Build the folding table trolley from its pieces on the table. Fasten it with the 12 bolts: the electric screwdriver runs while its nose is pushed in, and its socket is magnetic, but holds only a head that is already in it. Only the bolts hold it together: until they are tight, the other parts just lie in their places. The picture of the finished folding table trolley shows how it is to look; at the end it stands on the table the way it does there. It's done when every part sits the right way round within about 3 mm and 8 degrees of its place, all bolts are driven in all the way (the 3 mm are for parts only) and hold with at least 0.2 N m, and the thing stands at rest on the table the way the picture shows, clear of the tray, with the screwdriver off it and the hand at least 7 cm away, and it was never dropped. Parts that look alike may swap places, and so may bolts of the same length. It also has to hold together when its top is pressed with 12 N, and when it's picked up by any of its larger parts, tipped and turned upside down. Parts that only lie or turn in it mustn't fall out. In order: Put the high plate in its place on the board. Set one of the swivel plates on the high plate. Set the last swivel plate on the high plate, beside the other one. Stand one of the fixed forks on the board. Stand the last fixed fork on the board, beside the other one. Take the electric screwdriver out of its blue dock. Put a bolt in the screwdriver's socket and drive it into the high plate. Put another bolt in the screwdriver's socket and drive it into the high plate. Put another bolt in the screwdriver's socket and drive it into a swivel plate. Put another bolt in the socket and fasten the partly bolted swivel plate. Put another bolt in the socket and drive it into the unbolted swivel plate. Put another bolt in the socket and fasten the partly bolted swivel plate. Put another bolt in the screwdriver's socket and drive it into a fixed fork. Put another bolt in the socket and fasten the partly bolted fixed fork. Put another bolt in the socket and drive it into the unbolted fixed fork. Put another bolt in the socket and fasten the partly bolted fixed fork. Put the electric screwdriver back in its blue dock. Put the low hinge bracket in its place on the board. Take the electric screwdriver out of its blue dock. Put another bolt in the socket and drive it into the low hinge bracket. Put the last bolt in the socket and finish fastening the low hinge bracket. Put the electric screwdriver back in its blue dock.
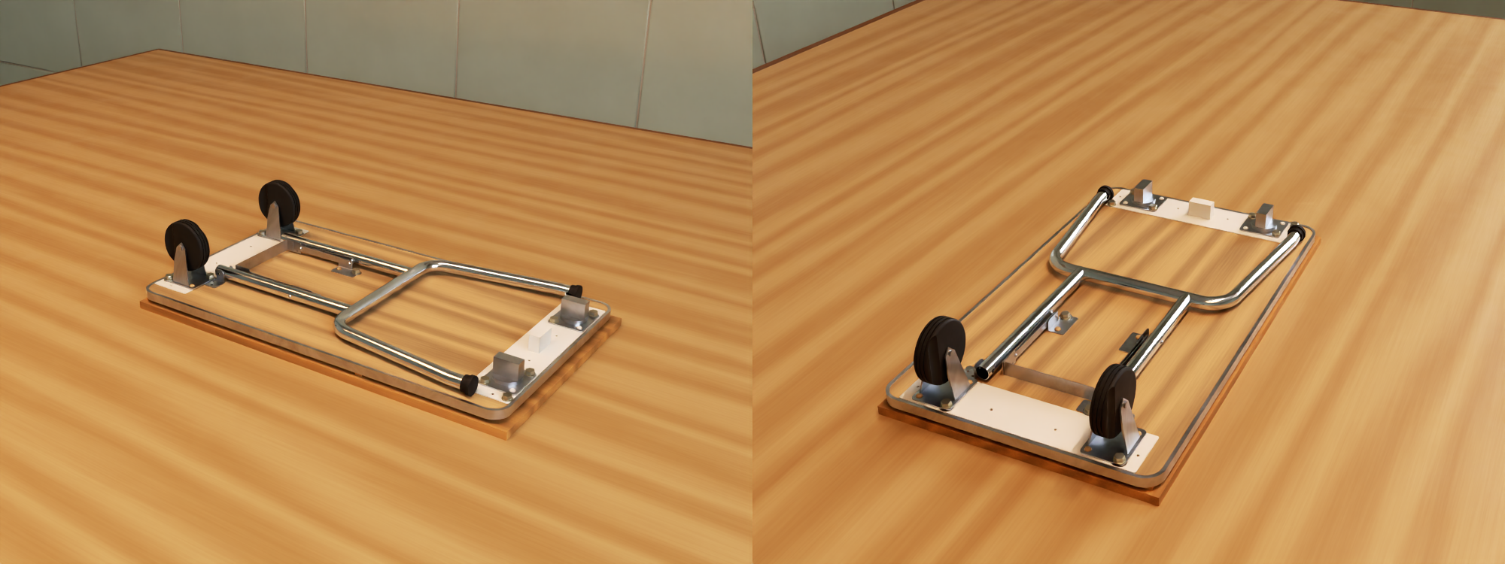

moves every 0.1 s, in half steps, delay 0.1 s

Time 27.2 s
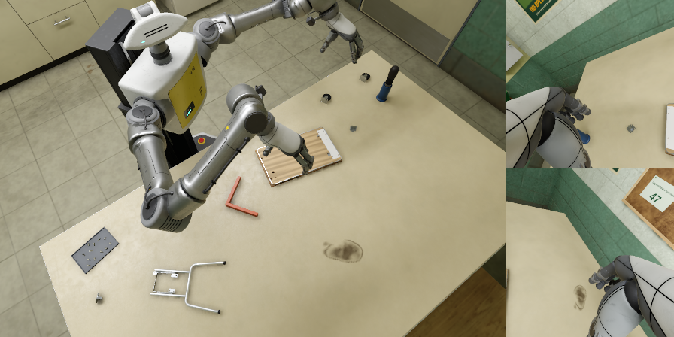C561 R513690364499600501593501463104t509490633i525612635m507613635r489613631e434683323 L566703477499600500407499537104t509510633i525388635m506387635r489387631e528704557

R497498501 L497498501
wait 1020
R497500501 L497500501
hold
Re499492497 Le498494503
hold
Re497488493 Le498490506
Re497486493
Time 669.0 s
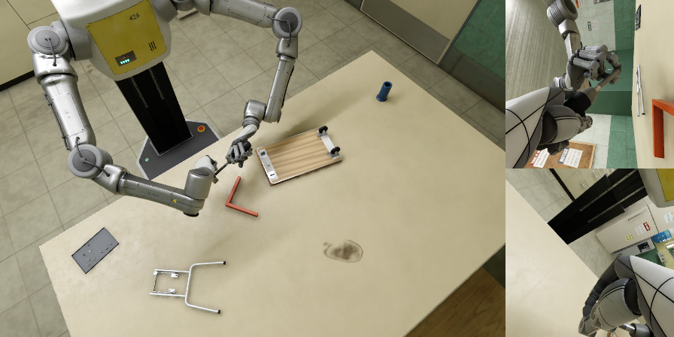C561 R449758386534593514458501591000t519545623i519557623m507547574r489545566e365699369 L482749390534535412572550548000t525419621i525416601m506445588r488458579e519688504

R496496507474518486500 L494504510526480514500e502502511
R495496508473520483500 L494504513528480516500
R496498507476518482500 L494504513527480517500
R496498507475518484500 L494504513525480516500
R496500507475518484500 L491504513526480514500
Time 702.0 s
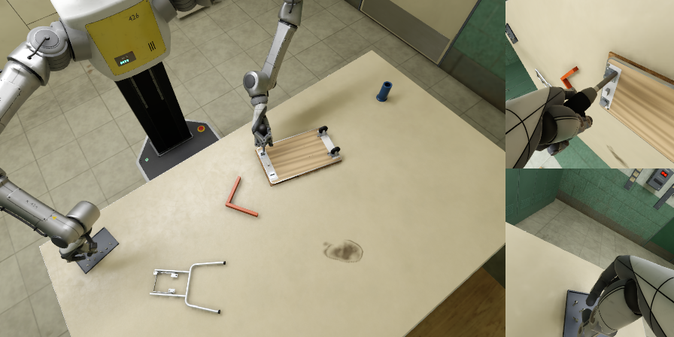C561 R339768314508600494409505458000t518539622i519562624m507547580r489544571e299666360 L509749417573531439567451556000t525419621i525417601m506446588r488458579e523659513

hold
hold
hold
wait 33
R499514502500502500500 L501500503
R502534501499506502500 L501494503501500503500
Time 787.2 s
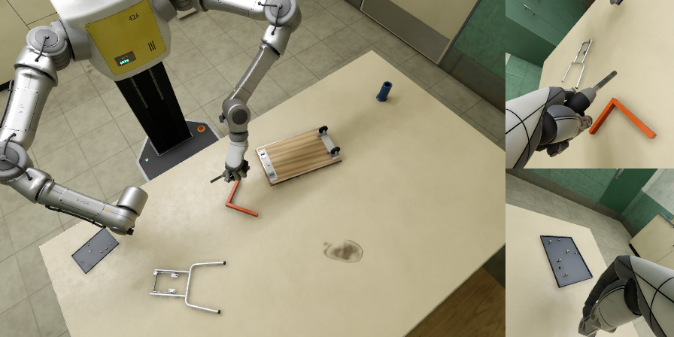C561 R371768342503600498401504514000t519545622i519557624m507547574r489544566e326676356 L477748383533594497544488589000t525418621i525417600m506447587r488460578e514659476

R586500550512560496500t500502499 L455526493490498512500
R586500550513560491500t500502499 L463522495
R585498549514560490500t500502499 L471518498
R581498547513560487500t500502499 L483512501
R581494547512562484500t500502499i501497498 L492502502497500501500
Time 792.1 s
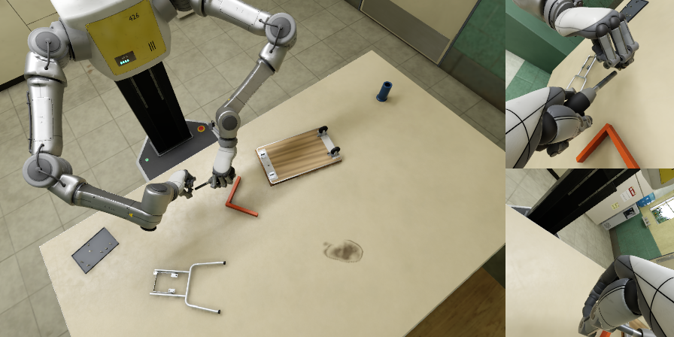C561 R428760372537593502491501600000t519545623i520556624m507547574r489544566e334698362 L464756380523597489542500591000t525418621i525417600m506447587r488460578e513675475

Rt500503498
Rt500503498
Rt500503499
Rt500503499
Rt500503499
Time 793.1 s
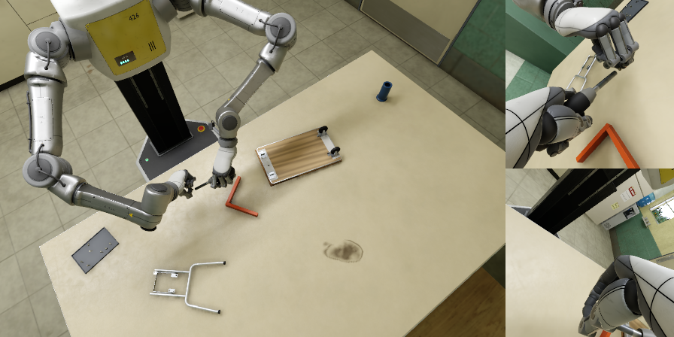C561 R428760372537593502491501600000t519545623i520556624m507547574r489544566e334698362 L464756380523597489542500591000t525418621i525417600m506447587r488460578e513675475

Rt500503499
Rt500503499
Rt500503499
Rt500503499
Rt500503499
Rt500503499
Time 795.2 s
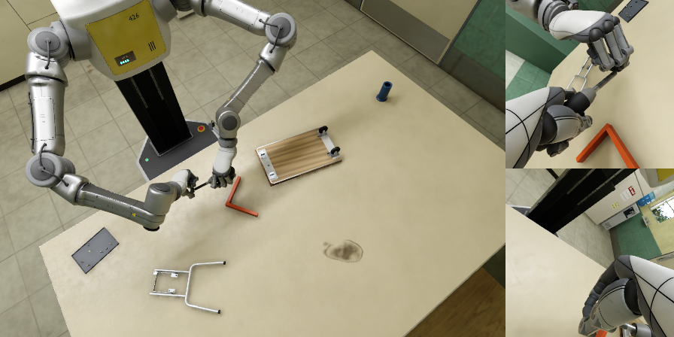C561 R430759372536593502491501600000t519545623i520556624m507547574r489544566e337698362 L464756380523597489542500591000t525418621i525417600m506447587r488460578e513675475

R500494504t500503499
R501494503t500503498
R502494501498500499500t500503498 L498498503502498501500
R501496503488508497500t500503498 L497496508513492501500e491470473
R500496507474516496500t500503499 L495494511526486504500
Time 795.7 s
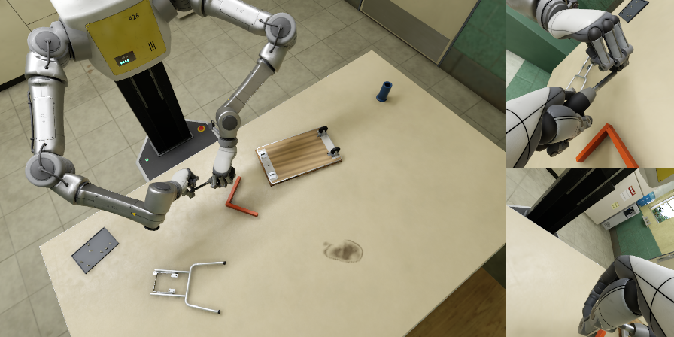C561 R430758372536593501491502600000t519544623i520556624m507547574r489544566e337697362 L464756380523597490542500591000t525418621i525417600m506447587r488460578e513675475

R498498506468518494500t500503499 L492492512530482505500
R498498506469518492500t500503499 L491488513530480505500
R499498509471518493500t500503499 L491488513532482506500
R499496509470518495500t500504499 L492488512532482506500
R500498507470518495500t500504499 L491488511532482506500
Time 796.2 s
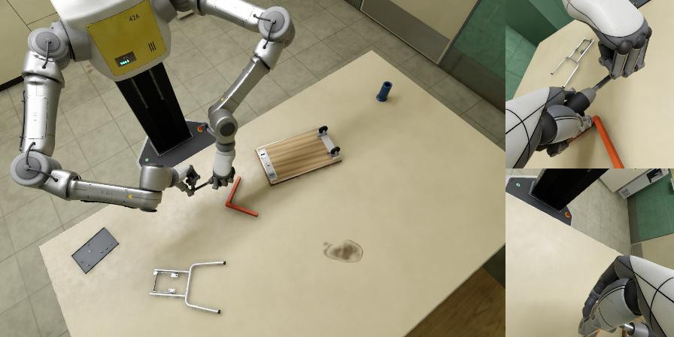C561 R431759372538587471508529595000t519545623i520556624m507547574r489544566e330692359 L463755384517597519527477593000t525418621i525417600m506447587r488460578e508662465

R500498507469518492500t500503498 L492488512532482506500
R500498507469518492500t500503498e514472493 L491488511530482505500e468474458
R500500507473518494500t500503498 L490488508528482504500
R498498506483512496500t500503499 L492490505518490502500
R497500505t500503499i501496498 L496494502506498502500
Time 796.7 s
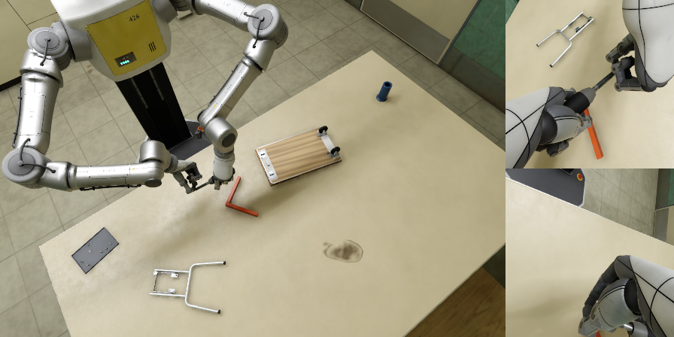C561 R431759372535572441526553581000t519545623i519556624m507547574r489544566e332684357 L460752388505588548513452587000t525418621i525417600m506447587r488460578e501654455

R494500501t500503499
R492502502t500503499
R492502502t499504498
R492502502t499504498 L501496503
R493504500t499503499
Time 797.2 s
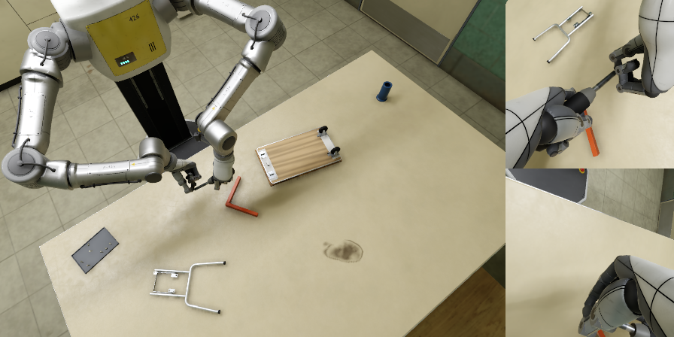C561 R430759372535571439528555579000t519545623i520556624m507547574r489544566e331684357 L460752388504586551512449585000t525418621i525417600m506447587r488460578e500654454

R493504500t500503499i500498499
hold
hold
hold
hold
hold
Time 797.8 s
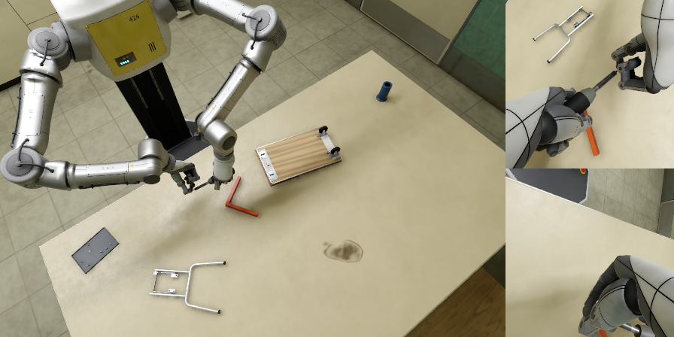C561 R428760372535571439528555579000t519545622i520556623m507547574r489544566e330685357 L460752388504586551512449585000t525418621i525417600m506447587r488460578e500654454

hold
hold
hold
hold
hold
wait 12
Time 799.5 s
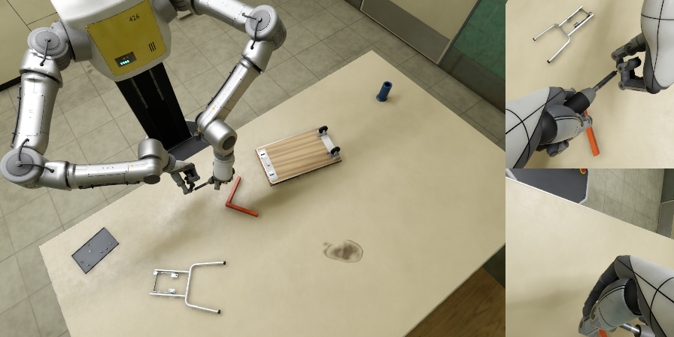C561 R428760372535571439528555579000t519545622i520556623m507547574r489544566e330685357 L460752388504586551512449585000t525418621i525417600m506447587r488460578e500654454

hold
hold
hold
hold
hold
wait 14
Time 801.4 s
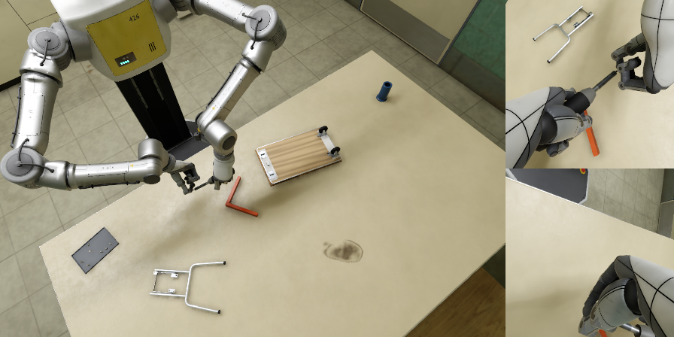C561 R428760372535571439528555579000t519545622i520556623m507547574r489544566e330685357 L460752388504586551512449585000t525418621i525417600m506447587r488460578e500654454

hold
hold
hold
hold
hold
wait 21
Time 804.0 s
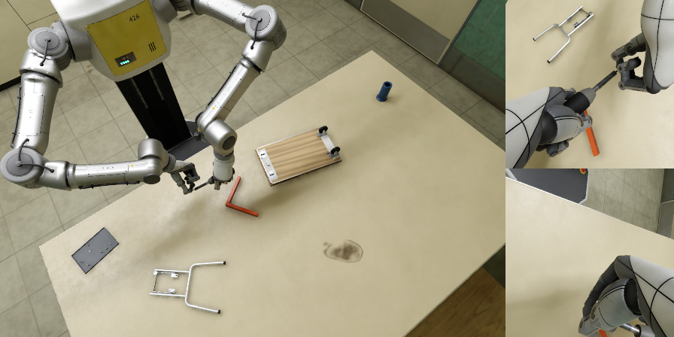C561 R428760372535571439528555579000t519545622i520556623m507547574r489544566e330685357 L460752388504586551512449585000t525418621i525417600m506447587r488460578e500654454

hold
hold
hold
hold
hold
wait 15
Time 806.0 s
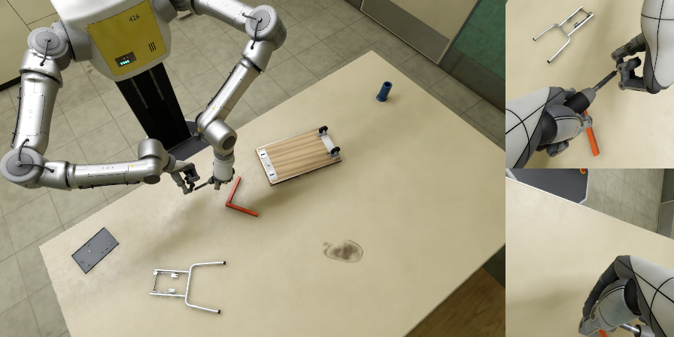C561 R428760372535571439528555579000t519545622i520556623m507547574r489544566e330685357 L460752388504586551512449585000t525418621i525417600m506447587r488460578e500654454

hold
R491496506 L505492503
R474490514t500500499i500501500m500500502r500500502 L523482508498500499500
R454486516505502503500t499496500i499505500m500501504r500499504 L542470513499500494500
R435480506517508514500t499494500i499506500r500499505 L556462517501502484500
R421478490529514521500m500500502e449470498 L566458519504504472500
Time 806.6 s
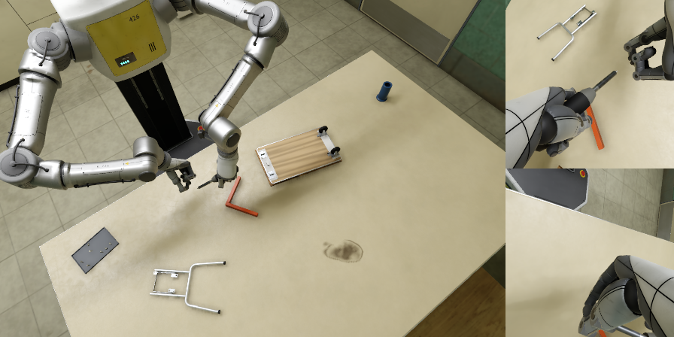C561 R423759374534572439528554580000t519544622i520557623m507547576r489544568e325683357 L465749389506586551511449585000t525418621i525417600m506447587r488460578e502652457

R415480474535518523500m500500502r500500502 L571456522505504463500
R412484463535520523500 L573458523505504458500e488454497
R413488458535520520500m500500502 L575462524507506452500
R414490457531520518500 L576468525507506448500
R415490455528520516500 L577474528508506443500
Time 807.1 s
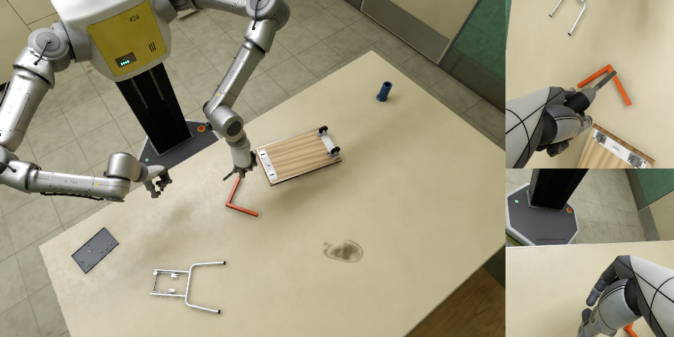C561 R399755368510592461533534588000t518539622i519562623m507548579r489543571e308677359 L486738395536576554496444583000t525418621i525417600m506447587r488460578e501640459

R415492455527520513500 L576484530509508442500
R414496452524522511500 L571494526508508443500e476502468
R415500448521522508500 L560510524507506448500
R415502448519520507500 L544528516505506456500
R414502452516520505500 L526542512504504467500e491566473
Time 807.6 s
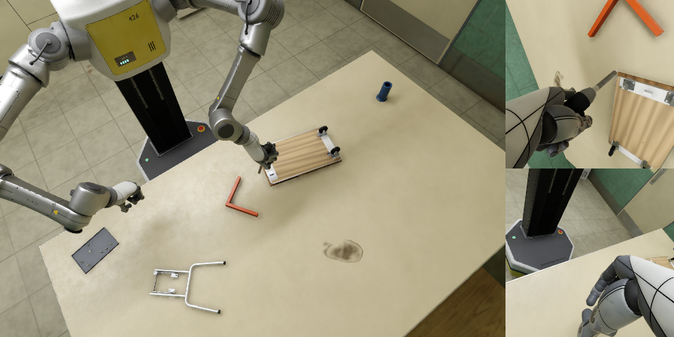C561 R376753355495599484547516587000t518539622i519562623m507547580r489543571e293675364 L507734401570545555471446579000t525418621i525417600m506447587r488460578e496638454

R413500451514520504500 L512542508e503568488
R414502450512520503500 L503538507500502496500
R416506449508520503500 L501530506
R418510450506520502500 L500520504
R423516453506520502500 L501510503
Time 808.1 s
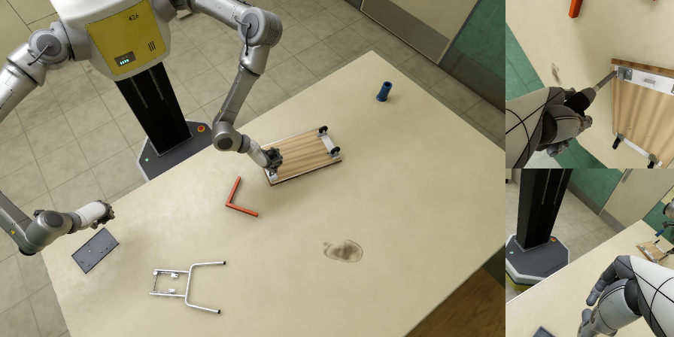C561 R352754341491600499563506578000t518539622i519562623m507547580r489543571e282673369 L511744403577532555465449579000t525418621i525417600m506447587r488460578e496651450

R430520458503520502500 L501502503
R440522464501520503500
R451526473499516502500
R466532483497512501500
R480536490499508502500
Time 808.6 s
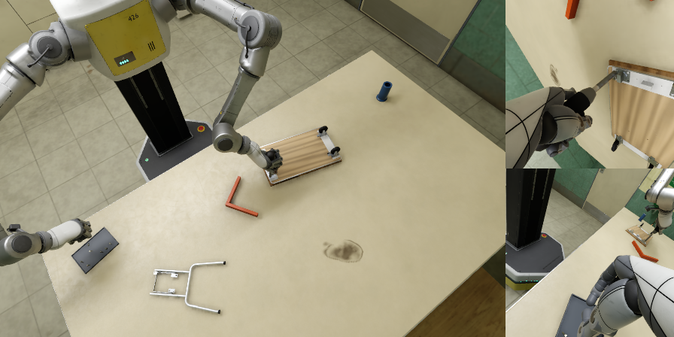C561 R334761330491599505576504565000t518539622i519562623m507547580r489543571e278676372 L511746403577532555465449579000t525418621i525417600m506447587r488460578e496652450

R493532496
R499526502
hold
R501500503498500499500
hold
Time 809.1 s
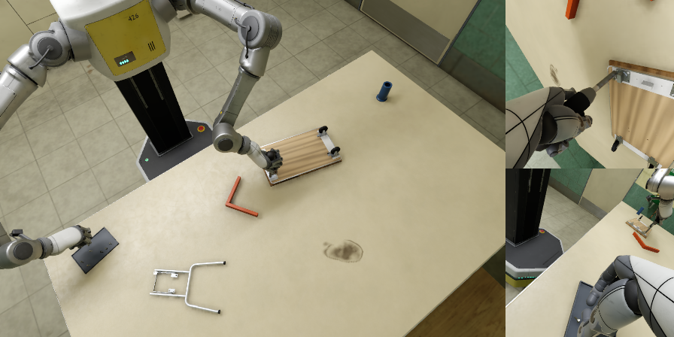C561 R331769328491599505578504563000t518539622i519562623m507547580r489543571e279681372 L511746403577532555465449579000t525418621i525417600m506447587r488460578e496652450

hold
hold
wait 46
L501498503
L502498501
L503500499
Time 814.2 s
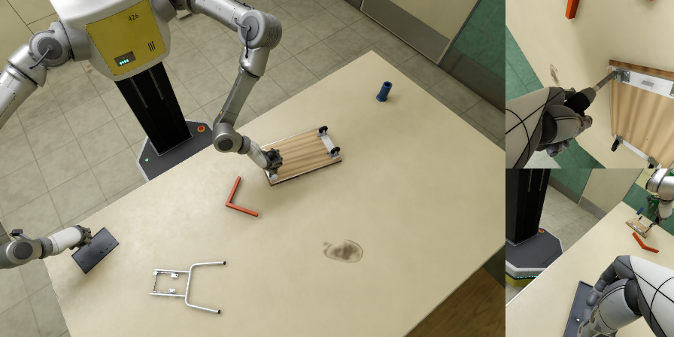C561 R331768328491599505578504563000t518539622i519562623m507547580r489543571e279681372 L511746403577532555465449579000t525418621i525417600m506447587r488460578e496652450

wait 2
L501498503
hold
L501500503
hold
L499500502
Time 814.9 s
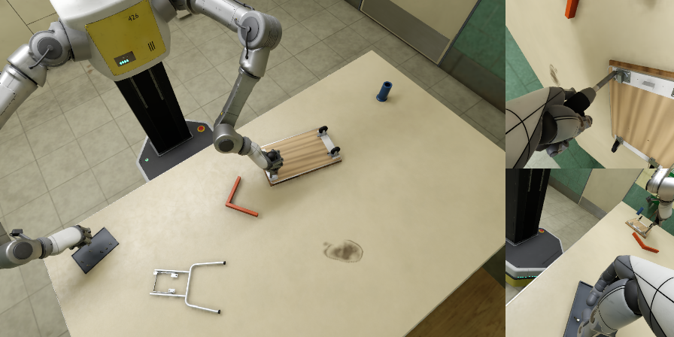C561 R331768328491599505578504563000t518539622i519562623m507547580r489543571e279681372 L511747402577532555465449579000t525418621i525417600m506447587r488460578e496653450

L498498503
L500498504
L502498504
L502498501
L498498499
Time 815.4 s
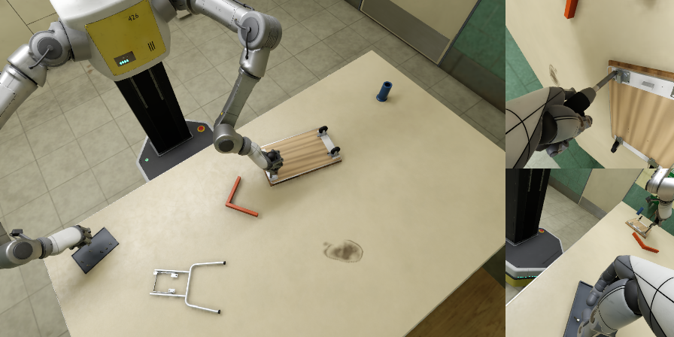C561 R331768328491599505578504563000t518539622i519562623m507547580r489543571e279681372 L512747402577532555465449579000t525418621i525417600m506447587r488460578e496653450

L496498502
L500498504
hold
L502498501
hold
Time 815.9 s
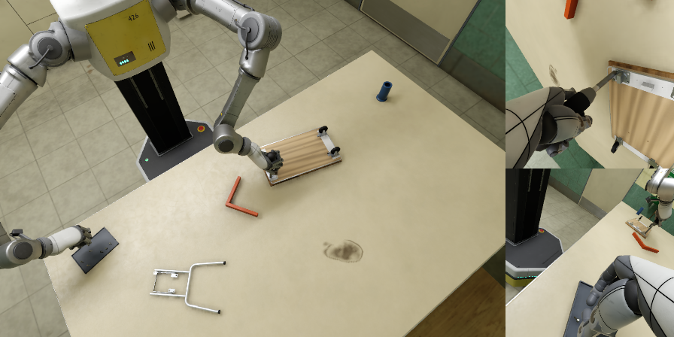C561 R331768328491599505578504563000t518539622i519562623m507547580r489543571e279681372 L511747402577532555465449579000t525418621i525417600m506447587r488460578e496653450

L498498503
hold
L501498503
L502500504
hold
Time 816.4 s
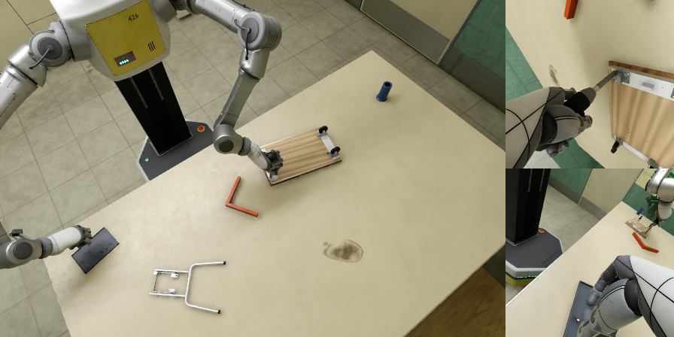C561 R331768328491599505578504563000t518539622i519562623m507547580r489543571e279681372 L511747402577532555465449579000t525418621i525417600m506447587r488460578e496653450

L501498503
hold
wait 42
L499500502
L499502502
L500504504500500500500
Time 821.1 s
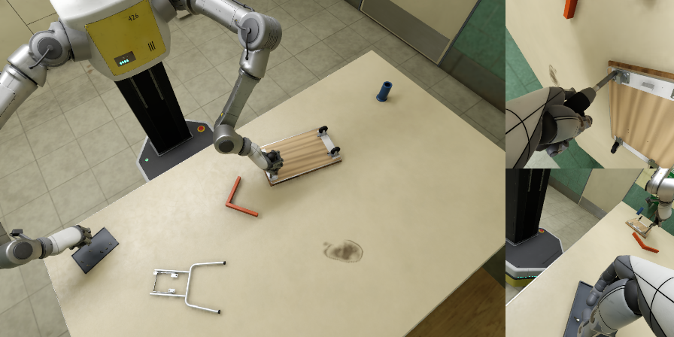C561 R331768328491599505578504563000t518539622i519562623m507547580r489543571e279681372 L511748402577532555465449579000t525418621i525417600m506447587r488460578e496654450

L500504504501500498500
L501506503
L502508504
hold
L502506504503500499500
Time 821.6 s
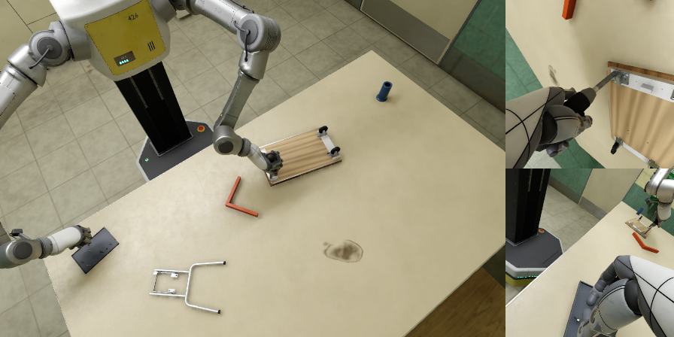C561 R331768328491599505578504563000t518539622i519562623m507547580r489543571e279681372 L511748402577532555465449579000t525418621i525417600m506448587r488460578e495655449

hold
R501498503 L503504507
L503504507
L501504506
L500504504
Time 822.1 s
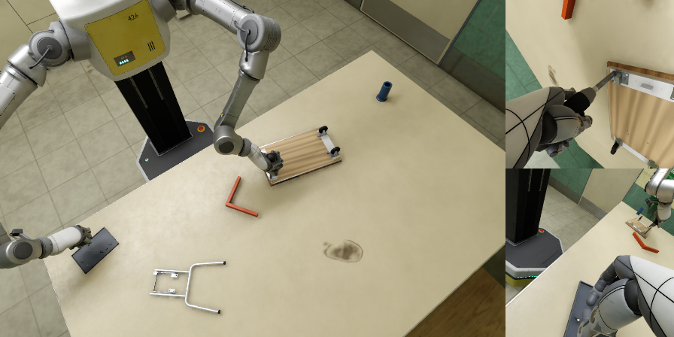C561 R331769328491599505578504563000t518539622i519562623m507547580r489543571e279681372 L512749402578532555465449579000t525418621i525417600m506448587r488460578e495655449

L501504503
L502504504
hold
L501504506
L500504507
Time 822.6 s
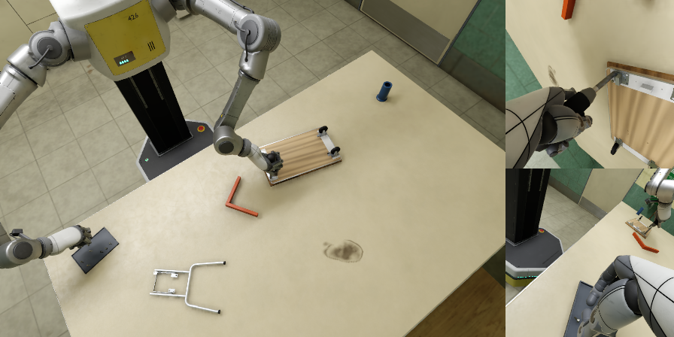C561 R331768328491599505578504563000t518539622i519562623m507547580r489543571e279681372 L511749402578531555465449579000t525418621i525417600m506448587r488460578e495655449

L501506506
hold
hold
hold
L500506504
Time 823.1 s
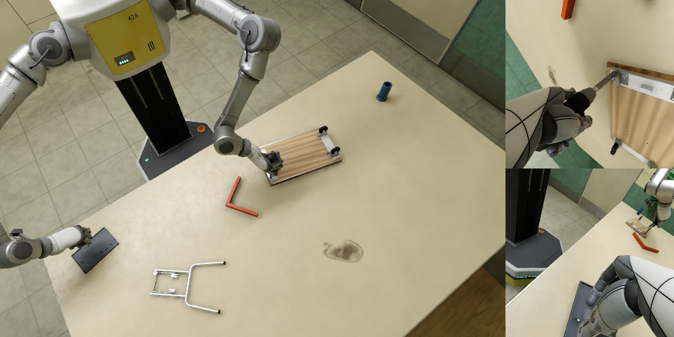C561 R331768328491599505578504563000t518539622i519562623m507547580r489543571e279681372 L511749402577532555465449579000t525418621i525417600m506448587r488460578e495655449

hold
L501506506
L501506506
hold
hold
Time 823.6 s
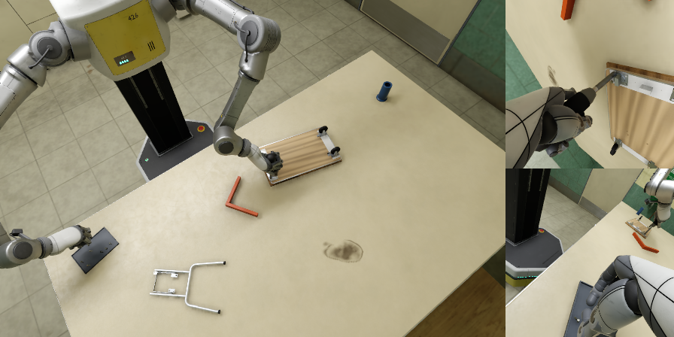C561 R331768328491599505578504563000t518539622i519562623m507547580r489543571e279681372 L511749402577532555465449579000t525418621i525417600m506448587r488460578e495655449

hold
hold
hold
L502506504
hold
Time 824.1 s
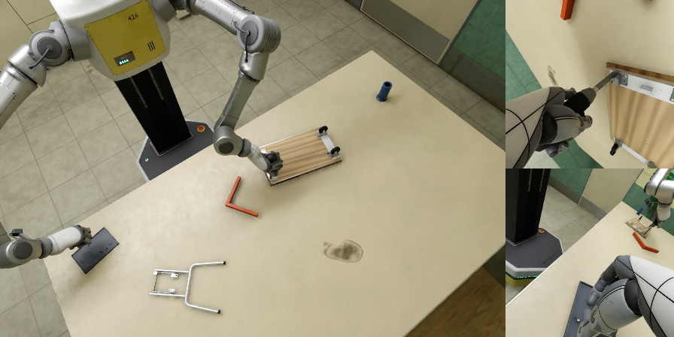C561 R331768328491599505578504563000t518539622i519562623m507547580r489543571e279681372 L511749402577532555465449579000t525418621i525417600m506448587r488460578e495655449

hold
L501502506
L501500506500500500500
L500498504
Lm500501496
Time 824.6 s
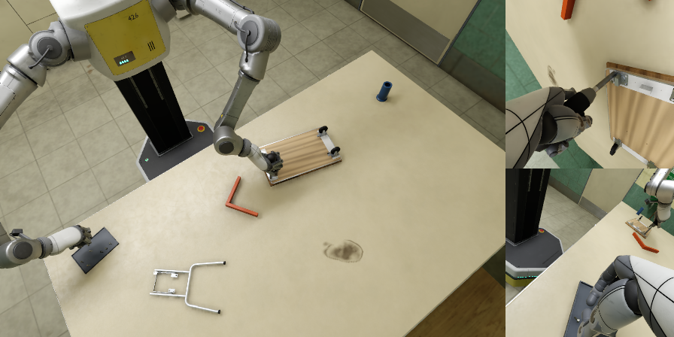C561 R331768328491599505578504563000t518539622i519562623m507547580r489543571e279681372 L511749402577532555465449579000t525419621i525417600m506448587r488460577e496655450

L501500503
L501502503
L501506503
L501508503501500498500
L501510503504500498500
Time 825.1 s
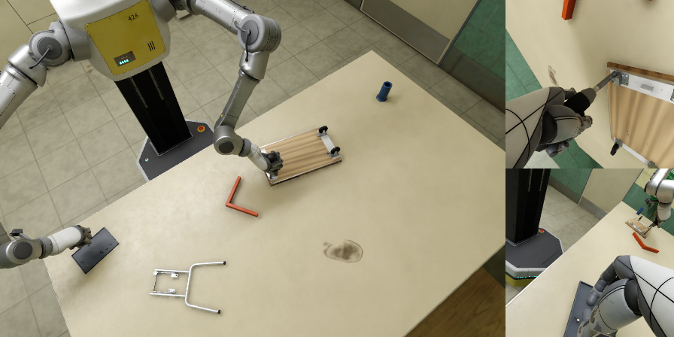C561 R331768328491599505578504563000t518539622i519562623m507547580r489543571e279681372 L511749402578532555465449579000t525419621i525417600m506448587r488460577e495655449

hold
hold
L501506506
L501506506
hold
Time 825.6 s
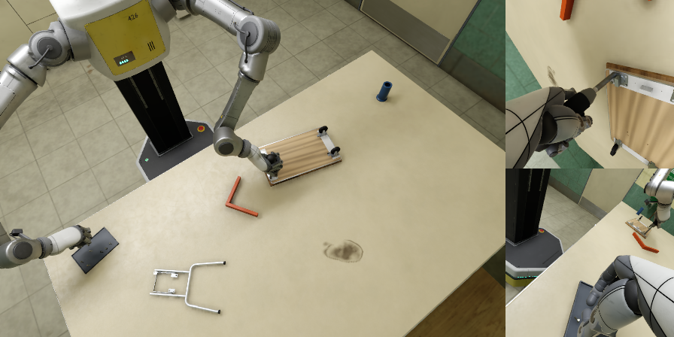C561 R331768328491599505578504563000t518539622i519562623m507547580r489543571e279681372 L511750402578531555465449579000t525419621i525418600m506448587r488460577e495656449

hold
hold
hold
hold
hold
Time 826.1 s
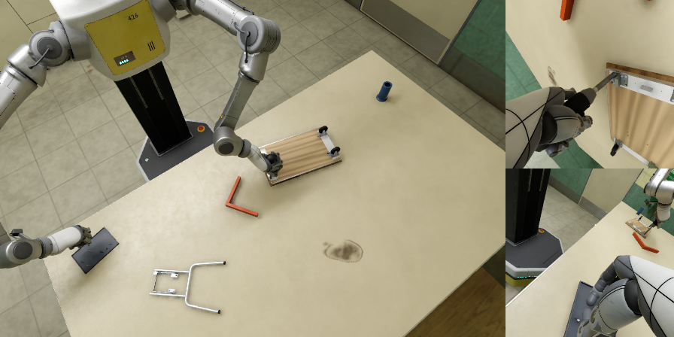C561 R331768328491599505578504563000t518539622i519562623m507547580r489543571e279681372 L511750402578531555465449579000t525419621i525418600m506448587r488460577e495656449

hold
hold
hold
hold
hold
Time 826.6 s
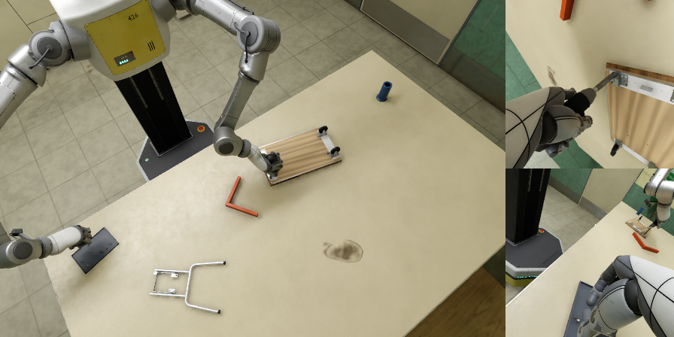C561 R331768328491599505578504563000t518539622i519562623m507547580r489543571e279681372 L511750402578531555465449579000t525419621i525418600m506448587r488460577e495656449

hold
hold
hold
hold
hold
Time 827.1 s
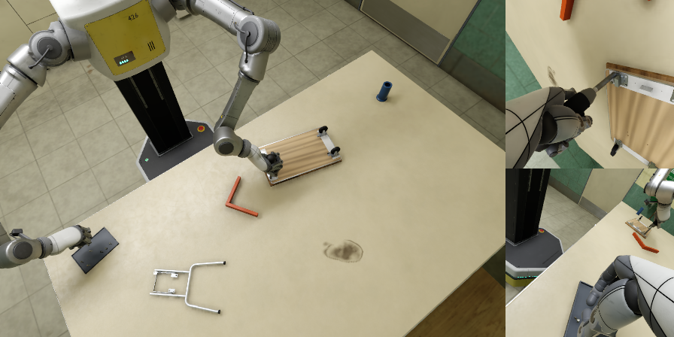C561 R331768328491599505578504563000t518539622i519562623m507547580r489543571e279681372 L511750402578531555465449579000t525419621i525418600m506448587r488460577e495656449

hold
hold
hold
hold
hold
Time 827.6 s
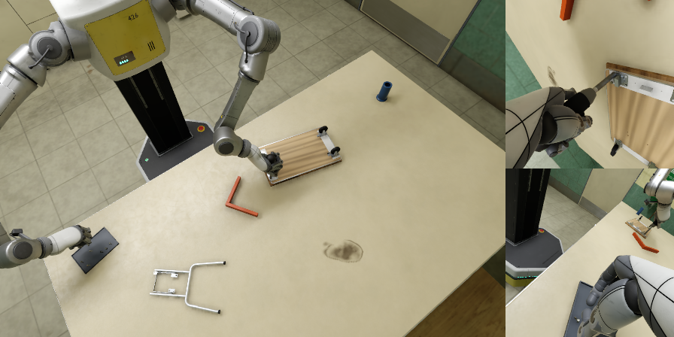C561 R331768328491599505578504563000t518539622i519562623m507547580r489543571e279681372 L511750402578531555465449579000t525419621i525418600m506448587r488460577e495656449

hold
hold
hold
hold
hold
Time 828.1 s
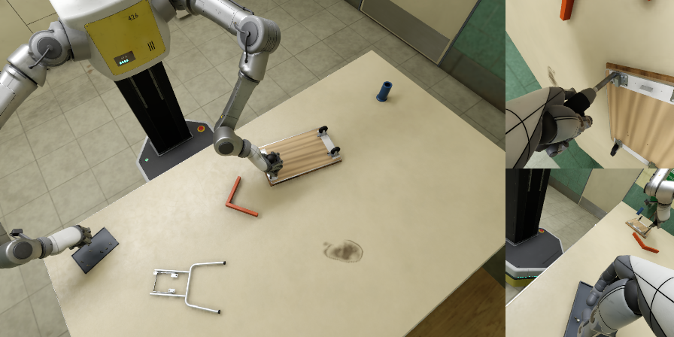C561 R331768328491599505578504563000t518539622i519562623m507547580r489543571e279681372 L511750402578531555465449579000t525419621i525418600m506448587r488460577e495656449

hold
hold
hold
hold
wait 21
R501506503 L500504504501498498500
